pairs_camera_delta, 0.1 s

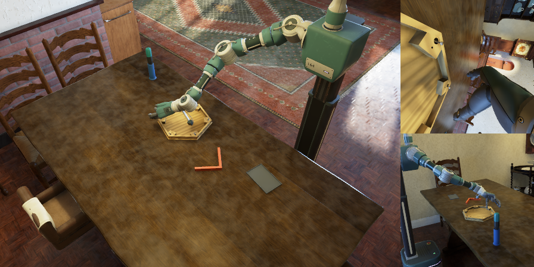R -217 -118 1725, -38 -14 92, -85 44 -28, 96, tips 16 -10 123, 23 104 125, 6 103 126, -10 40 66, -21 39 59. Base. Camera 2011, -2 -69 -72

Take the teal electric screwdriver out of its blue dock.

position x=+0 y=+0 z=+0 thumb thumb_x=+0 thumb_y=-2 thumb_z=+0 index index_x=+0 index_y=+2 index_z=+0 middle middle_x=+1 middle_y=+3 middle_z=+0 ring ring_x=+0 ring_y=+0 ring_z=+0 little little_x=+0 little_y=+0 little_z=+0
